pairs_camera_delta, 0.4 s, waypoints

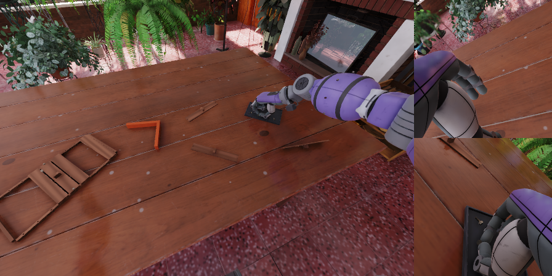R 227 -98 713, -7 59 80, -73 -58 37, 0, tips 18 40 105, 19 54 107, 6 45 63, -10 43 56. L -589 -81 376, 2 64 77, 63 59 -51, 58, tips 15 -10 124, 21 -83 125, 4 -83 125, -13 -84 122. Base. Head -23 50. Camera 480, 0 -64 -77

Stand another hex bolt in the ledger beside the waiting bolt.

R: position x=+0 y=-3 z=-2 grip=+1 thumb thumb_x=+0 thumb_y=+3 thumb_z=-1 index index_x=+0 index_y=-3 index_z=-1 middle middle_x=+0 middle_y=-1 middle_z=+1 ring ring_x=+0 ring_y=-1 ring_z=+1 | L: position x=+0 y=+0 z=+0 grip=+1 thumb thumb_x=+0 thumb_y=+0 thumb_z=+0 index index_x=+0 index_y=+0 index_z=+0 middle middle_x=+0 middle_y=+0 middle_z=+0 ring ring_x=+0 ring_y=+0 ring_z=+0 | base forward=+0 left=+0 turn_left=+0.0
